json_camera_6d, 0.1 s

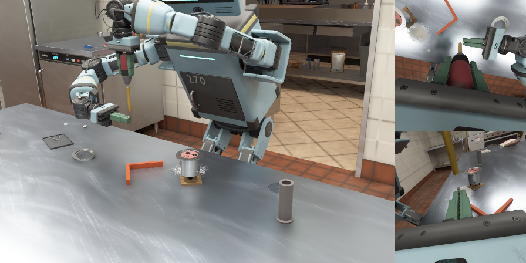R -258 -43 1515, 89 24 -39, -45 32 -83, 2. L -246 -209 1440, 3 93 36, -80 -19 57, 36. Base. Camera 630, -3 -94 -34
{"right": {"position": [-0.258, -0.043, 1.515], "rotation": [0.076, -0.917, -0.392, -0.450, 0.319, -0.834], "gripper": 0.002}, "left": {"position": [-0.246, -0.209, 1.440], "rotation": [-0.602, 0.303, -0.738, -0.797, -0.191, 0.572], "gripper": 0.036}, "base": [0.000, 0.000, 0.000]}

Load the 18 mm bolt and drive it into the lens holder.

{"right": {"position": [-0.248, -0.044, 1.508], "rotation": [0.070, -0.919, -0.388, -0.449, 0.318, -0.835], "gripper": 0.000}, "left": {"position": [-0.247, -0.203, 1.443], "rotation": [-0.603, 0.303, -0.738, -0.797, -0.193, 0.572], "gripper": 0.025}, "base": [0.000, 0.000, 0.000]}
